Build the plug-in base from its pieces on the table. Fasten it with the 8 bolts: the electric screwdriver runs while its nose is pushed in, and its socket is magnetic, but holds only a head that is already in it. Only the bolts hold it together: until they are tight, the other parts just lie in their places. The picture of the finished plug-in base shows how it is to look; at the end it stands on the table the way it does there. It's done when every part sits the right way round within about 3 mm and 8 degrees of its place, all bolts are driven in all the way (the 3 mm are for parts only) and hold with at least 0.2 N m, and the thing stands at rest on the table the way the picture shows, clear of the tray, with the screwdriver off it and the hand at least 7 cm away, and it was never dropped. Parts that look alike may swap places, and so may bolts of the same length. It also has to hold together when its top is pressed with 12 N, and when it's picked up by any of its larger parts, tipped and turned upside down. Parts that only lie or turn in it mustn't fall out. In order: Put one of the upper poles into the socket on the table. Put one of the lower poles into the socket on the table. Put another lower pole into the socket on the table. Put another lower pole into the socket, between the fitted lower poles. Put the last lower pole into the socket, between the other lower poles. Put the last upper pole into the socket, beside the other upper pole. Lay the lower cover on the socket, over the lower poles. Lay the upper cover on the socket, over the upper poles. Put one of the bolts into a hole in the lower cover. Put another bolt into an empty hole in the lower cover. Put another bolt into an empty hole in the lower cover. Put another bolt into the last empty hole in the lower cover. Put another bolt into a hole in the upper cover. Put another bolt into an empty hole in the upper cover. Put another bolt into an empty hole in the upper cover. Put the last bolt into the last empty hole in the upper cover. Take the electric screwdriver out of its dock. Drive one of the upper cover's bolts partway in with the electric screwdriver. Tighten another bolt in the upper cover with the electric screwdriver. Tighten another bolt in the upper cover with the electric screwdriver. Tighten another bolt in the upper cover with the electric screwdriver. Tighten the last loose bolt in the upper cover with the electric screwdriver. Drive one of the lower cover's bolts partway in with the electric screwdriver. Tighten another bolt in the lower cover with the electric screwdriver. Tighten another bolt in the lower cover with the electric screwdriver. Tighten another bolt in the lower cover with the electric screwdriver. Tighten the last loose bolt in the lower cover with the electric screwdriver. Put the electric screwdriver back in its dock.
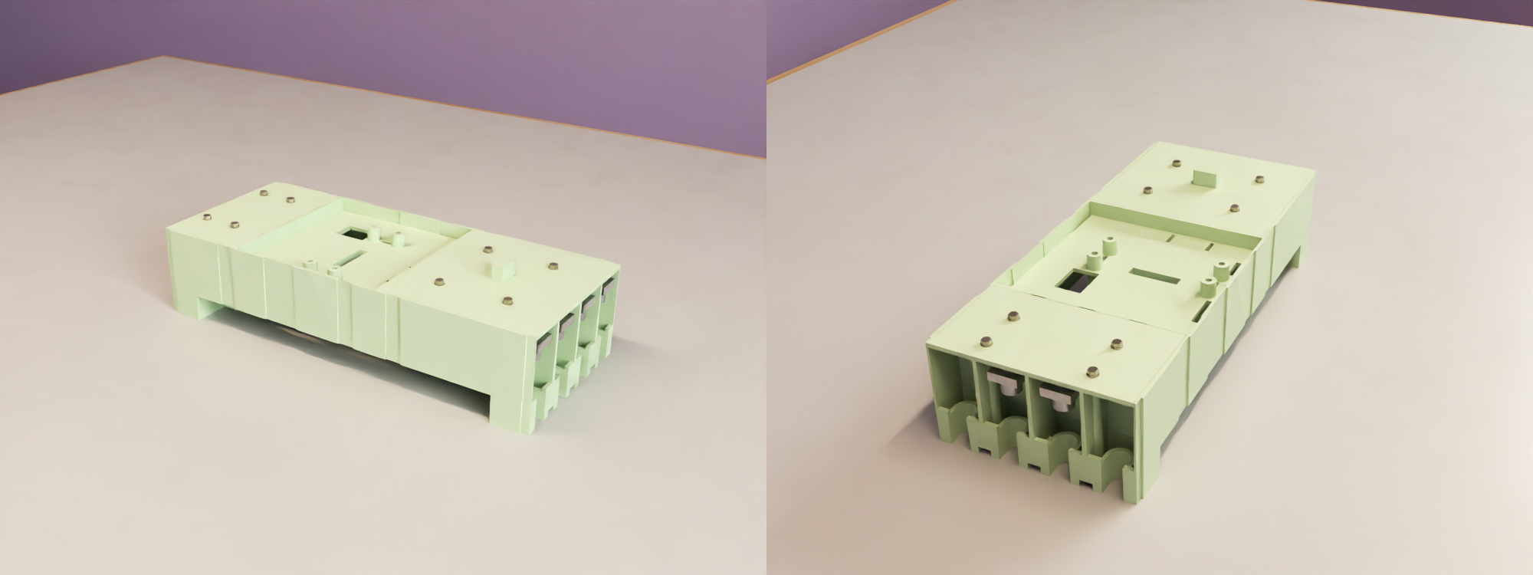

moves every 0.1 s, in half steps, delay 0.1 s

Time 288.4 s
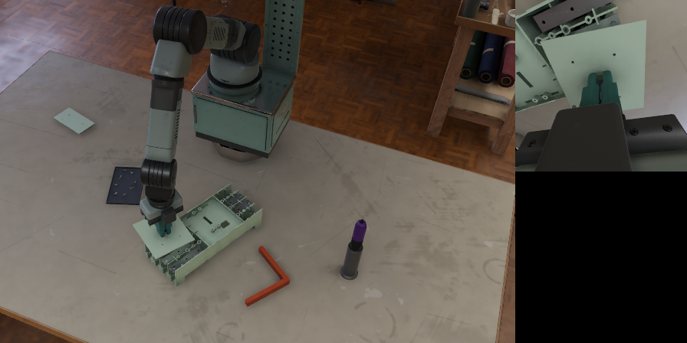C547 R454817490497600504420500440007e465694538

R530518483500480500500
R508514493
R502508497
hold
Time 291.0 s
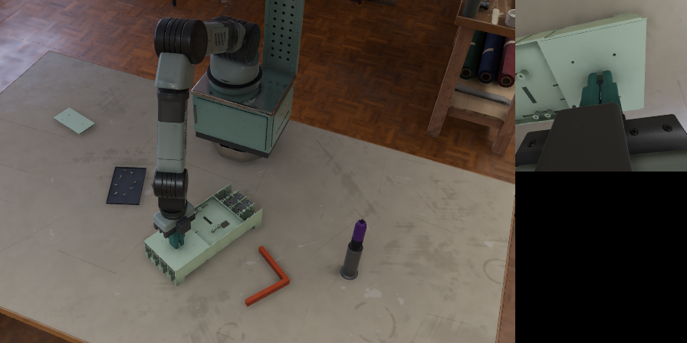C547 R460823486500600500428500430007e465699535

hold
hold
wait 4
R499502502500500500515
R499502502500500500513
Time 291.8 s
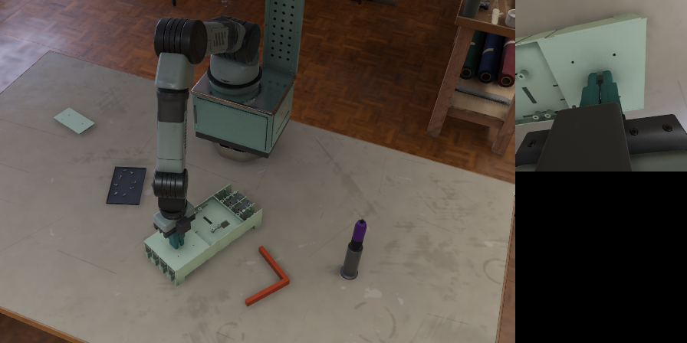C547 R460823486500600500428500430007e465699535

hold
hold
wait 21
R500498500
R500496500
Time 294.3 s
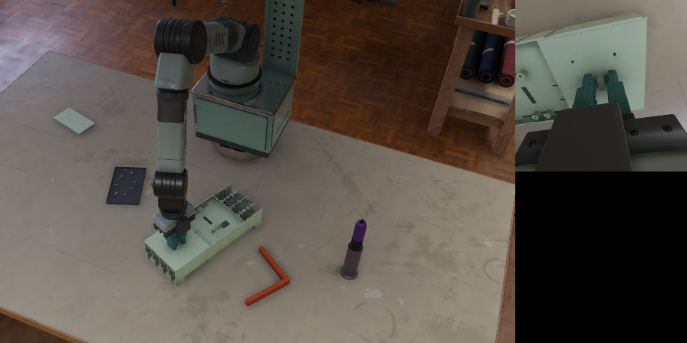C547 R460824486500600500428500430020e465699535

R500486500500502500500
R498472503500504500540
R481468514500512500540
R458476527500524500540
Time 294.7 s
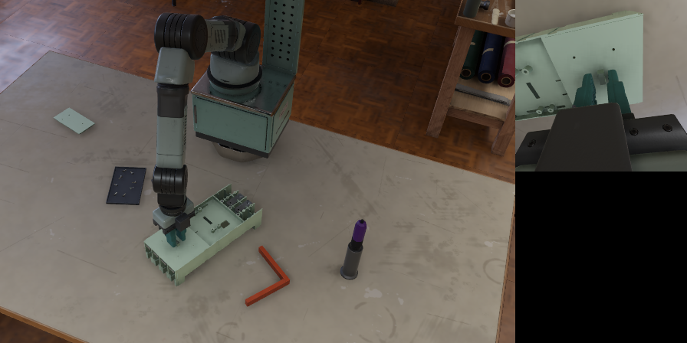C547 R460820487500600500427500432023e465697536

R434488544500540500540
R422498557500552500537
R415506567500558500500
R416508568500556500500
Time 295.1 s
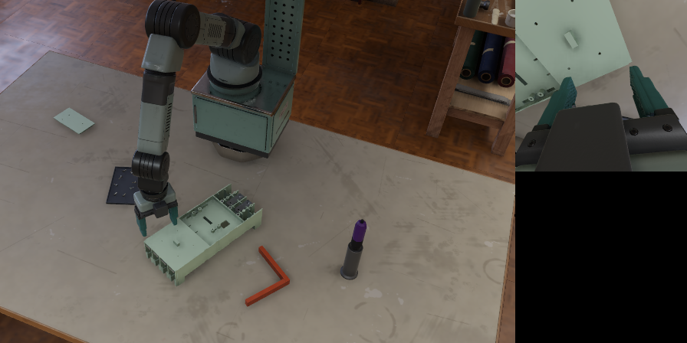C547 R446818497500600500409500457081e460693542

R417508575501556498500
R417512580503556499500
R419512579502556501500
R421510575500554500500
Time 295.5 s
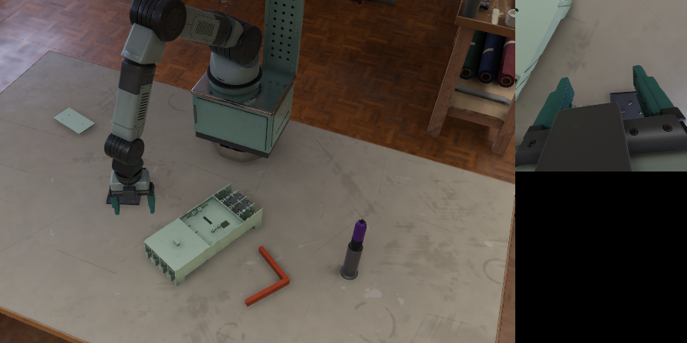C547 R428820513501600500400501497082e451691548

R423506576500556500500
R423506581500556500500
R427506581500554500500
R426508587502556501500
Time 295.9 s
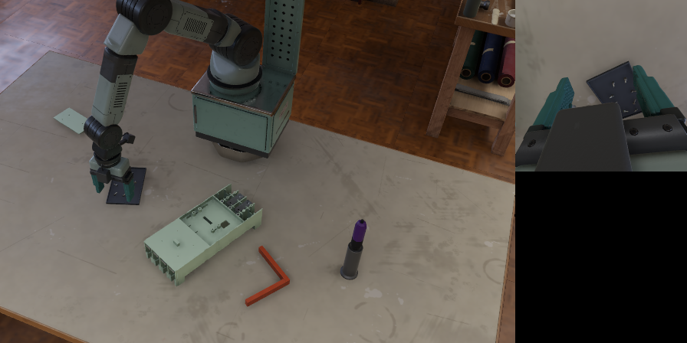C547 R412821529501600500407501537082e443691555

R428508588502556501500
R432508586500554500500
R432506590500554500500
R438506591500554500500
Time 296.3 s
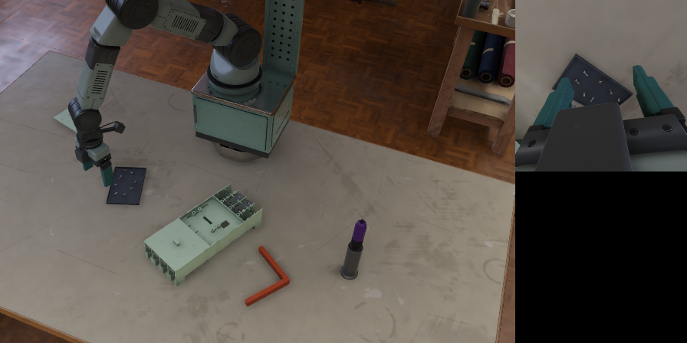C547 R397823547501600500429500571082e434693564

R439508597500556500500
R440510599500556500500
R445512595500554500500
R451512596502554501500
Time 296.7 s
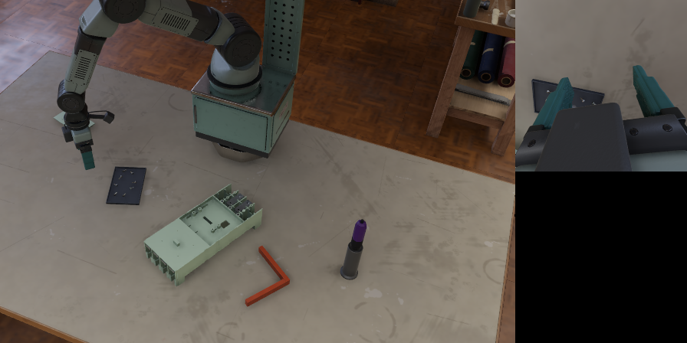C547 R384825567501600500463501593082e426695574

R453512600502554501500
R454510598500554500500
R453508600500554500500
R456506604500556500500
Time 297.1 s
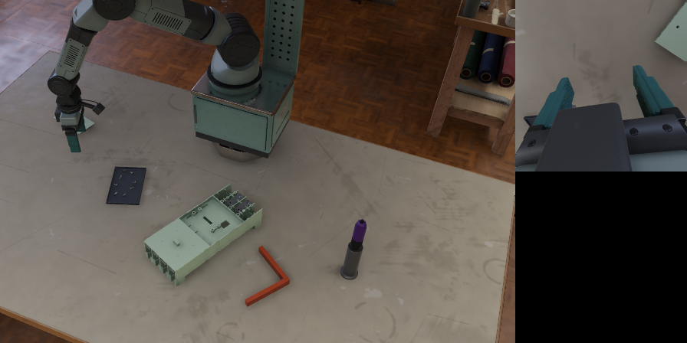C547 R375827588501600500502500600082e419699584

R463504603499556502500e478522540
R469506604500556500500
R470512603502554501500
R473520593502548501500
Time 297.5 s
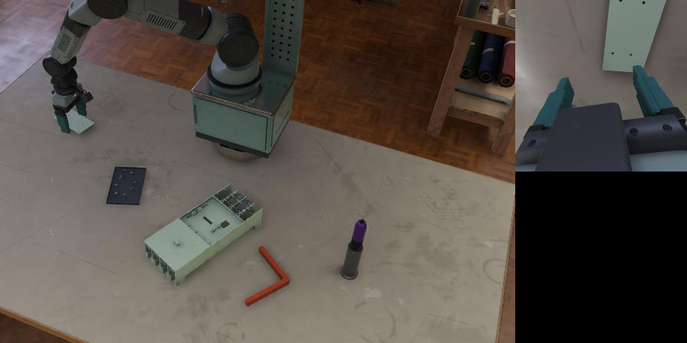C547 R367828610501600500542500591082e414704593

R479524566500534500500
R485526540500520500500
R492524518
R496514507
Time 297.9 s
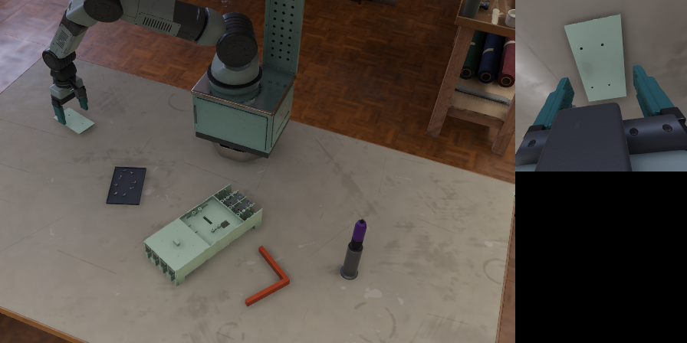C547 R363833622501600500561500580082e410711600

hold
hold
R500500500
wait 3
R500500500500502500500
hold
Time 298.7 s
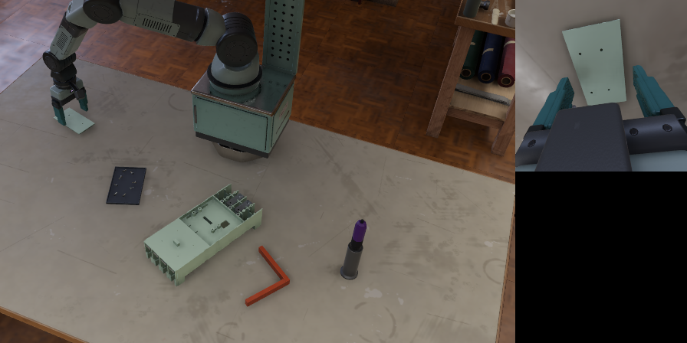C547 R363835623500600500560500580082e409713600

R497500501
R496502500
R497508501
R499514502
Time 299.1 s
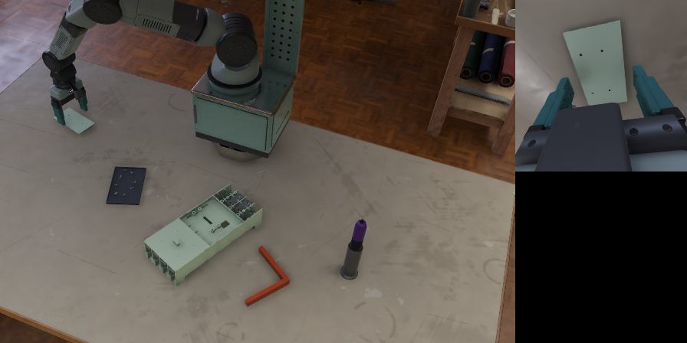C547 R362835623500600500561500579082e409713600

R499518502
R500518500
R500516500
R500512500
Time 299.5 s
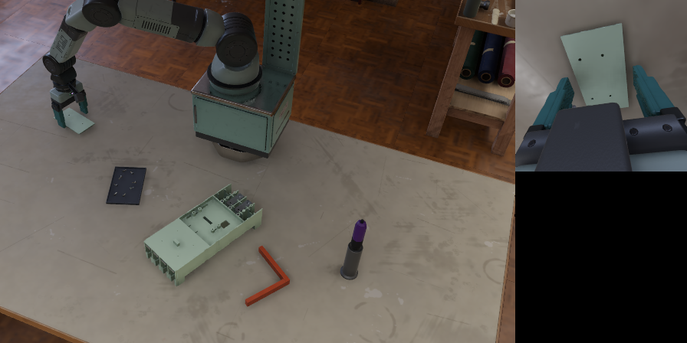C547 R362838623500600500561500579082e408716601

R500508500
hold
hold
R498500499500498500460
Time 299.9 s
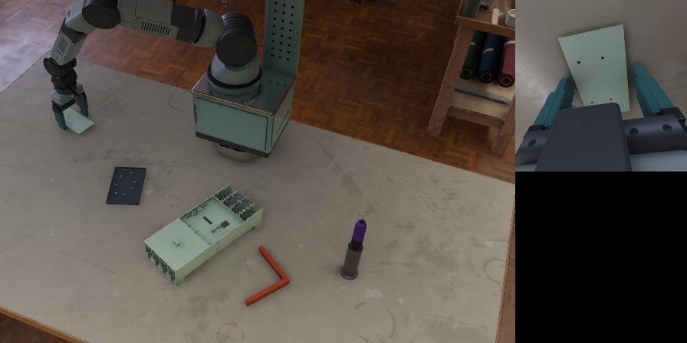C547 R362840623500600500561500579082e407717601

R498500499500498500460
R500500500500500500460
R502500501500500500460
R500500500500500500490
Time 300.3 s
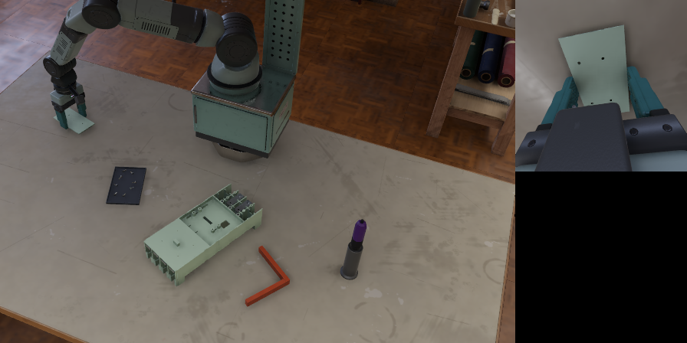C547 R362840623500600500561500579067e407717601

R500500500500500500490
R500500500500500500490
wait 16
R500498500
R500490496
R502478492500498500500
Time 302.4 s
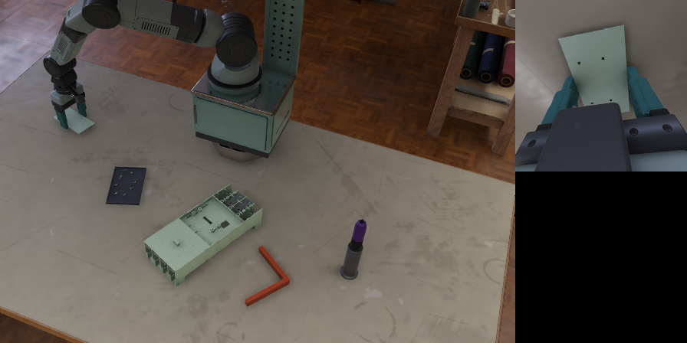C547 R362840623500600500561500580067e407717601

R504468480500492500500
R509466455500482500500
R512470429500472500500
R517474411499466502500
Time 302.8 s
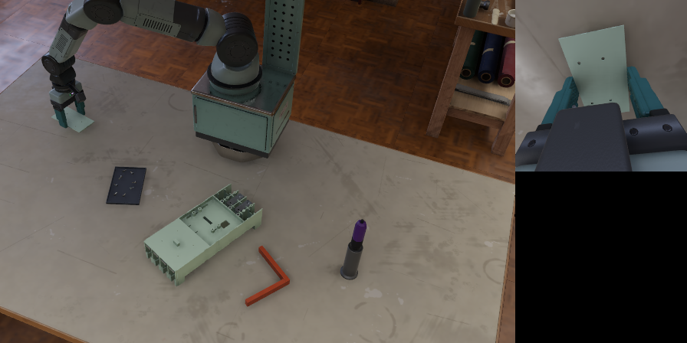C547 R363833616500600500553500585067e410712598

R523478401499462502500
R527482398502460501500
R532484397502458501500
R544486396500458500500
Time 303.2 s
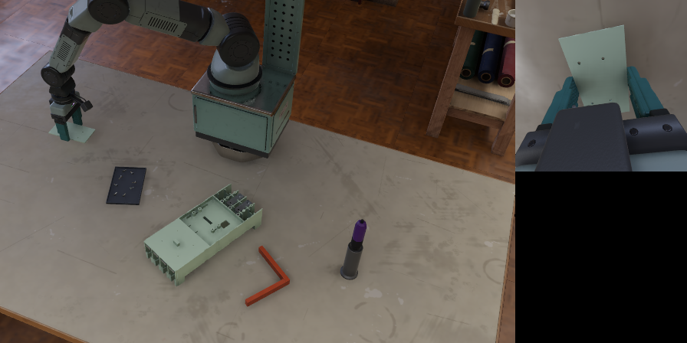C547 R368829596499600500527500596067e415705588

R550486397500456500500
R553486397500456500500
R554486404500458500500
R561488408499456502500
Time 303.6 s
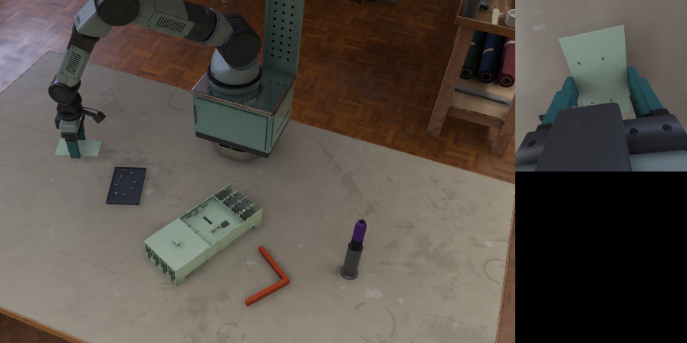C547 R379826574498600500496500600067e422699577

R567492413501456503500
R568490414502456501500
R569490413502454501500
R572492412502454501500
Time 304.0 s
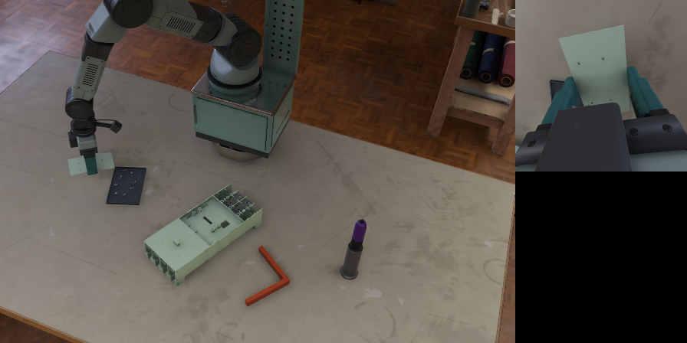C547 R392824556497600500465499593067e431694567

R578494413502452501500
R579490425502454501500
R585488433502454501500
R590490438502452501500
